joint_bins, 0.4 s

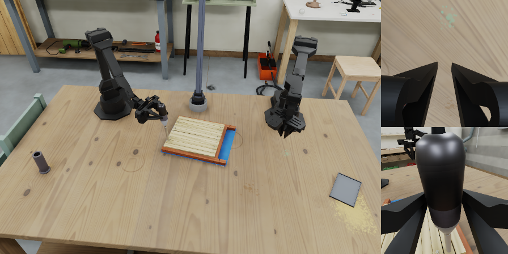R joints 44 -7 145 151 44 19, 310 -135 181, 44 89 -13, 90 -44 0, 36. L joints 15 -8 114 0 74 148, 358 392 148, 1 0 -100, 73 69 1, 17. Camera 1300 84 1005, -74 -7 -66, -10 100 0

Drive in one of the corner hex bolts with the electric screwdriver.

128 129 128 127 128 128 123 128 128 128 128 128 128 64
